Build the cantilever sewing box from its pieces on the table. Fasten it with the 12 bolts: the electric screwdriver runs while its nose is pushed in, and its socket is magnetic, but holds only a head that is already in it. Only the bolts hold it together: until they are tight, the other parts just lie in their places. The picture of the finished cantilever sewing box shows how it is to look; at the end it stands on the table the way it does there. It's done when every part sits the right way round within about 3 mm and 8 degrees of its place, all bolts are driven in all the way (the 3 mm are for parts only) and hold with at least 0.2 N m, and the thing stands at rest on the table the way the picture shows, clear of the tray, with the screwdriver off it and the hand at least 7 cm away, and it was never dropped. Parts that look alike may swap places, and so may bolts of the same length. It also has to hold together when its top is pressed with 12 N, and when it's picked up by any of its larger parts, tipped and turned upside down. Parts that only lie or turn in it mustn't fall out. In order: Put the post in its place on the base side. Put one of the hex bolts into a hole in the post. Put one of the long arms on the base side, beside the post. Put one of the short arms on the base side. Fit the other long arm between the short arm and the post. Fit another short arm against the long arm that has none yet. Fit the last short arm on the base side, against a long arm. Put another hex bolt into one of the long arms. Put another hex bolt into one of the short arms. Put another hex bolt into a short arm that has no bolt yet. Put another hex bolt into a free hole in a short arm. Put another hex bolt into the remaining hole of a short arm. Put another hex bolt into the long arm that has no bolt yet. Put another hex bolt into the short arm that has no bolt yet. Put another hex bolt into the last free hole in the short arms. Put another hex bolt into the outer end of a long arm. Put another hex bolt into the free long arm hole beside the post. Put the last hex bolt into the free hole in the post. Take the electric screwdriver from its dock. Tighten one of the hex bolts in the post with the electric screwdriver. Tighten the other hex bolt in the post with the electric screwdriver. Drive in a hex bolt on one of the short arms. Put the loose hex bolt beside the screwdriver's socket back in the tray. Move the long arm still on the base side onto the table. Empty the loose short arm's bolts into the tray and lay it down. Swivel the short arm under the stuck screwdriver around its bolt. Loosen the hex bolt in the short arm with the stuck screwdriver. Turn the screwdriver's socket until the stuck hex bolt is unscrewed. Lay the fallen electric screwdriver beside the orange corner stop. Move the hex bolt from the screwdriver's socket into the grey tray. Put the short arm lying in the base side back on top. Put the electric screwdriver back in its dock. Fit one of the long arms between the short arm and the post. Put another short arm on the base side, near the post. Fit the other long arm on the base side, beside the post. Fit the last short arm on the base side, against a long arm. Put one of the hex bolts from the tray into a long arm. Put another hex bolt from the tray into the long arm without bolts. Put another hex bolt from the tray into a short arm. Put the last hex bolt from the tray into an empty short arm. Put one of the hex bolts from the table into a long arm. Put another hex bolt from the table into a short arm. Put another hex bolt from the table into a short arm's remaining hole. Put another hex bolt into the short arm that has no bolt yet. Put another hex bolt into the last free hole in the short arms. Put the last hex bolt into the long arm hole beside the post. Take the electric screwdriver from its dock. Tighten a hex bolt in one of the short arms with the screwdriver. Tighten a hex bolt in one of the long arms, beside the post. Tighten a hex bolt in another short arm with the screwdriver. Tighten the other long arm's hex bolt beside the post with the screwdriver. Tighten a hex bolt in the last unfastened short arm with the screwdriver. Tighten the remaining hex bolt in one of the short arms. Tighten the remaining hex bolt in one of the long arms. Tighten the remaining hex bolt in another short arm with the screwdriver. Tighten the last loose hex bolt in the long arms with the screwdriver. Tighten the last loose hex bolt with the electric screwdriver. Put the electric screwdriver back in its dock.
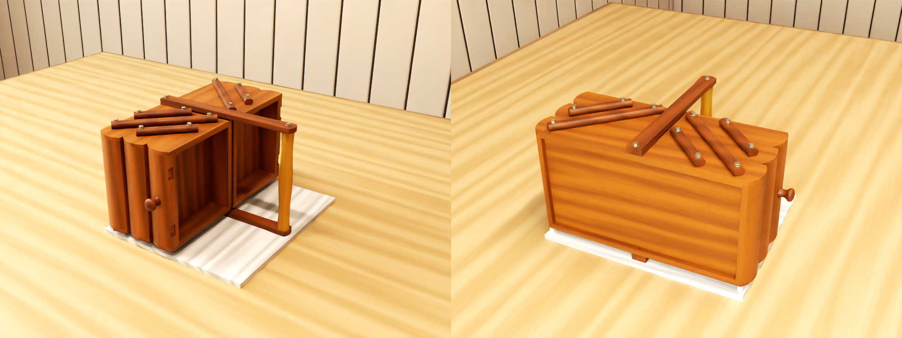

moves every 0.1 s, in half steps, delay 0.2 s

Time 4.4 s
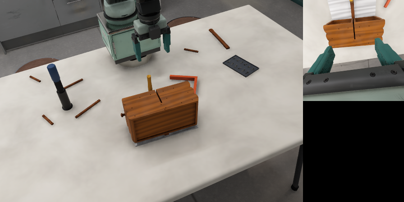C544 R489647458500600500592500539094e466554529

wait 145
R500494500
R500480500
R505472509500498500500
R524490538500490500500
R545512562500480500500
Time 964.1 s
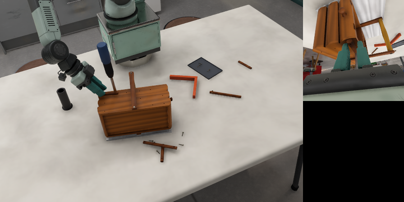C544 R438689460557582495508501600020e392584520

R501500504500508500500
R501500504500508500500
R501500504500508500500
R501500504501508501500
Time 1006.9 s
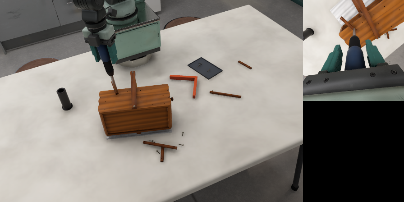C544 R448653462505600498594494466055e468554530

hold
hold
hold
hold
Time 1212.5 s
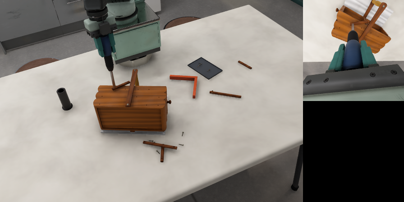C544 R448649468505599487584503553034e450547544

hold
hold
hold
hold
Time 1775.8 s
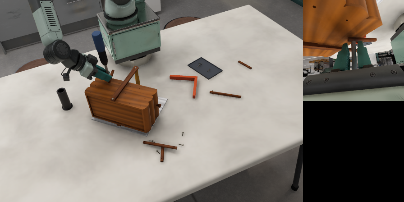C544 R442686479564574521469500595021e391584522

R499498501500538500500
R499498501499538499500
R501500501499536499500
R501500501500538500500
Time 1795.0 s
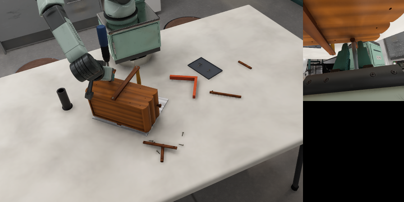C544 R442686479517574565403501525021e401598502

R500500500500538500500
R500502500500538500500
R499500501500538500500
R499498501500538500500
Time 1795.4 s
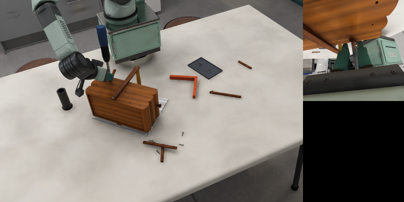C544 R442686479534574558414500550021e395597507

R499500501500538500500
R499500501500538500500
R499500501500538500500
R499500501499538499500
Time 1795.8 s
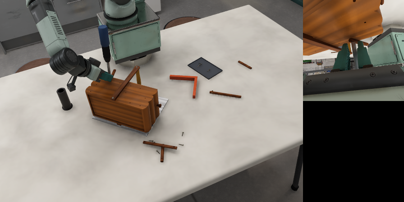C544 R442686479549574546432500573021e390594514

R499500501499538499500
R500500500500538500500
R500500500500538500500
R499500501500536500500
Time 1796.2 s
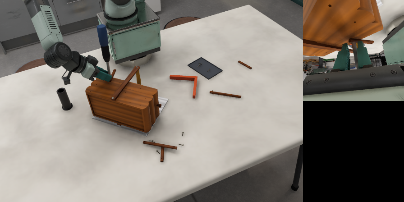C544 R442686479560574530456500590021e386590522

R499500501500536500500
R499498501500538500500
R499498501500538500500
R500500500500536500500
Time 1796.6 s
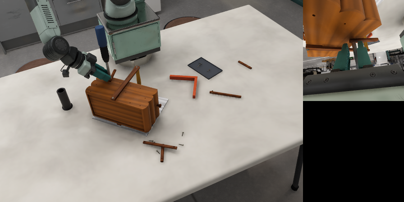C544 R441685479566574511483500599021e383587530

R500500500500538500500
R500500503500538500500
R500500503500538500500
R501500501500536500500
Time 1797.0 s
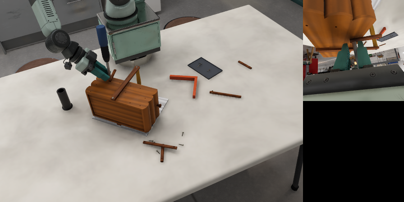C544 R441686480567574492512500599021e382583537

R501500501500536500500
R499500501499538501500
R499498501499538501500
R501500501500538500500
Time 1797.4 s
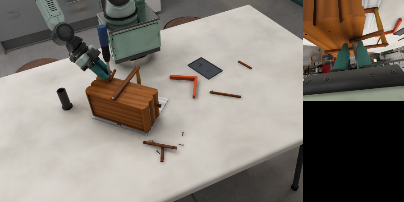C544 R441686480561574474539500592021e380581544

R501500501500536500500
R500500500500522500500
hold
R500500500
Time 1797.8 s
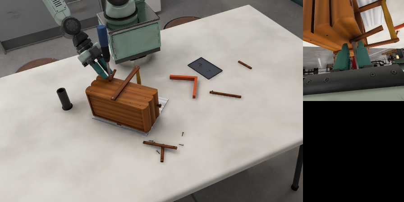C544 R441686480553575460560500580021e379581549

hold
hold
hold
hold
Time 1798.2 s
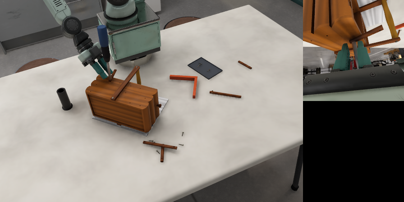C544 R441686480553574460560500580021e379581549

hold
hold
hold
hold
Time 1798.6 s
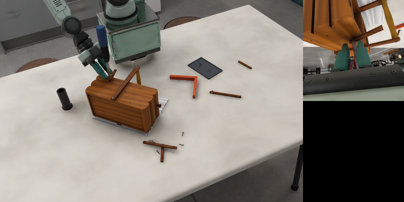C544 R441686480553574460560500580021e379581549

hold
hold
hold
hold
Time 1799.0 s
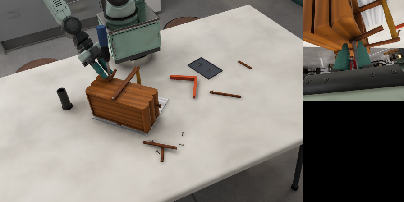C544 R441686480553574460560500580021e379581549

hold
hold
hold
hold
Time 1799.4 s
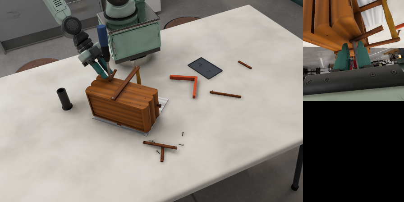C544 R441686480553574460560500580021e379581549

hold
hold
hold
hold
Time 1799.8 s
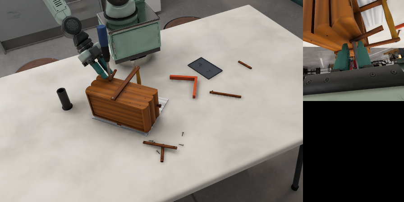C544 R441686480553574460560500580021e379581549

hold
hold
hold
R503500503
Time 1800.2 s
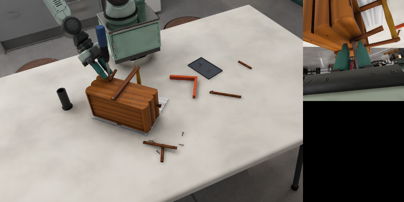C544 R441686480553574460560500580021e379581549

R503500506
hold
hold
hold
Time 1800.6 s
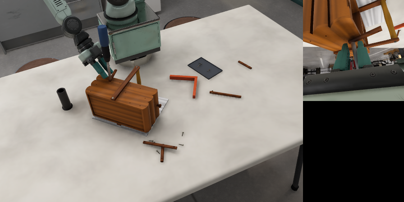C544 R441686481553574460560500580021e379581549

hold
hold
hold
hold
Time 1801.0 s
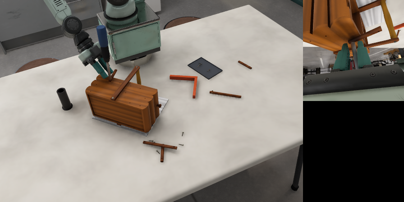C544 R442686481553574460560500580021e379581549

R500500500500500500479
hold
hold
hold
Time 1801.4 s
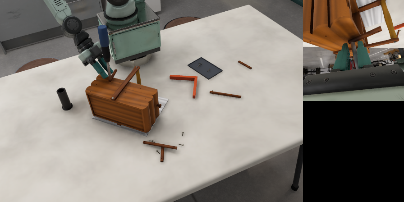C544 R442686481553574460560500580016e379581549

hold
hold
R501500499501492499500
R500500497501478499500
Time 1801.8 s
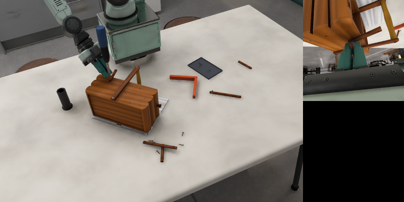C544 R442686481553574460560501580010e378581549

R500498497501466499500
R500500497500462500500
R500500497501462499500
R499500496500464500500
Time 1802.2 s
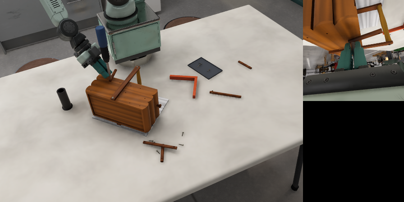C544 R442686481561574473540500592010e380581545

R500500494500464500500
R502500496500464500500
R500500494500464500500
R500500494500464500500
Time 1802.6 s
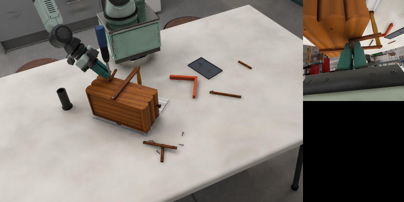C544 R442685481566574492512500599011e381583538

R500500494500464500500
R500502494501464499500
R502500496501464499500
R503500494500464500500
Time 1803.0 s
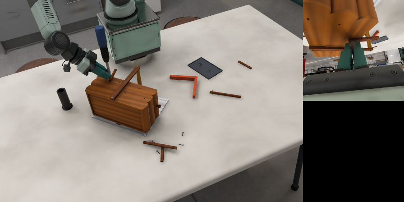C544 R441685481567574508487500599010e382586533

R503500494500464500500
R503500494500464500500
R504500496500462500500
R504500496500462500500
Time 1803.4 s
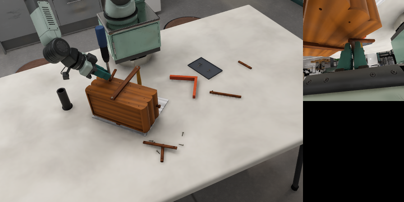C544 R441685480561574529456500590010e385590523

R504500496500464500500
R504500496500464500500
R504500496500464500500
R504500496500466500500
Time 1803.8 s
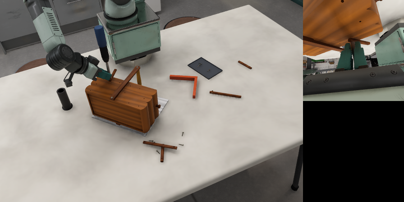C544 R441685480549574546432500573010e389594515

R504500496500464500500
R506500497500462500500
R506500497500464500500
R504500499501464499500
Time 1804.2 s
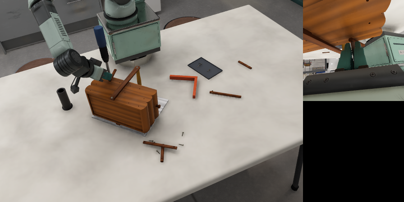C544 R442685479534574557414500551010e394596508

R504500499501464499500
R506500500499464499500
R506500500500472500500
hold
